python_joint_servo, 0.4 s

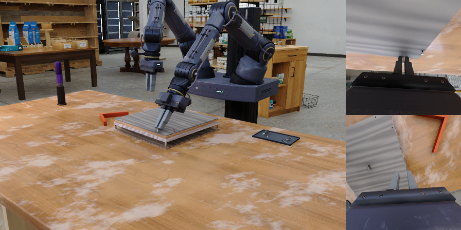R joints -16 48 5 83 -32 55 55, 544 -60 147, 9 -1 -100, -28 -96 -2, 21. L joints -14 66 -25 69 12 10 -10, 734 168 70, 62 -3 -78, 5 100 0, 6. Torso joints 505. Base. Camera 1568 932 431, -74 -62 -27, -64 76 0
right.servo_j([-0.277, 0.843, 0.094, 1.447, -0.551, 0.961, 0.952])
right.gripper.move(0.021)
left.servo_j([-0.251, 1.146, -0.441, 1.210, 0.212, 0.170, -0.176])
left.gripper.move(0.006)
torso.move(0.505)
base.move(0.000, 0.000, 0.000)

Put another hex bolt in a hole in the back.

left.servo_j([-0.248, 1.155, -0.440, 1.202, 0.212, 0.171, -0.175])
left.gripper.move(0.000)
